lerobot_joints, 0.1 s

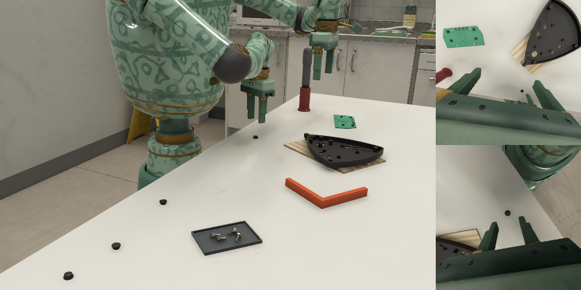R joints 59 -3 -97 101 91 -114 82, 247 87 68, 0 -1 -100, -88 47 0, 44. L joints 58 43 -55 118 122 -139 117, 411 200 202, 0 0 -100, 0 -100 0, 110. Torso joints 349. Base. Camera 783 -1113 455, -46 82 -34, 87 49 0
{"right_j1.pos": 59.3, "right_j2.pos": -3.3, "right_j3.pos": -97.4, "right_j4.pos": 101.3, "right_j5.pos": 90.7, "right_j6.pos": -114.4, "right_j7.pos": 82.3, "right_grip.pos": 40, "left_j1.pos": 58.0, "left_j2.pos": 42.7, "left_j3.pos": -54.6, "left_j4.pos": 118.4, "left_j5.pos": 121.8, "left_j6.pos": -138.8, "left_j7.pos": 116.6, "left_grip.pos": 100, "t1.pos": 348.6, "forward.pos": 0.0, "left.pos": 0.0, "turn_left.pos": 0.0}

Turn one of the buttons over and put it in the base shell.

{"right_j1.pos": 56.0, "right_j2.pos": -2.3, "right_j3.pos": -98.2, "right_j4.pos": 98.9, "right_j5.pos": 84.9, "right_j6.pos": -110.6, "right_j7.pos": 79.3, "right_grip.pos": 40, "left_j1.pos": 58.0, "left_j2.pos": 42.7, "left_j3.pos": -54.6, "left_j4.pos": 118.4, "left_j5.pos": 121.8, "left_j6.pos": -138.8, "left_j7.pos": 116.6, "left_grip.pos": 100, "t1.pos": 348.7, "forward.pos": 0.1, "left.pos": 0.3, "turn_left.pos": 0.0}
